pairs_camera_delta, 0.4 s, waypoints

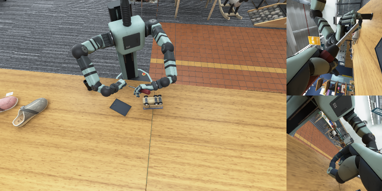R -149 -73 1040, 27 24 93, 51 -86 8, 0, tips 15 34 90, 16 43 92, 6 36 58, -9 35 51. L -36 -1 927, -56 79 24, 80 45 38, 0, tips 15 -54 98, 18 -64 105, 4 -33 102, -10 -49 102. Base. Camera 983, -1 -49 -87

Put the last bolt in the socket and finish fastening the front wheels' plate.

R: position x=-42 y=+75 z=+10 rotation rx=-5.4 ry=-4.1 rz=+12.1 thumb thumb_x=+0 thumb_y=-4 thumb_z=+1 index index_x=+0 index_y=+5 index_z=+0 middle middle_x=+0 middle_y=-1 middle_z=+4 ring ring_x=+0 ring_y=-1 ring_z=+4 | L: position x=+36 y=+1 z=-46 rotation rx=-17.3 ry=+15.8 rz=-9.1 thumb thumb_x=+2 thumb_y=-24 thumb_z=-18 index index_x=+0 index_y=+7 index_z=-1 middle middle_x=+1 middle_y=+7 middle_z=-4 ring ring_x=+0 ring_y=-1 ring_z=+0 | base forward=+0 left=+0 turn_left=+0.0
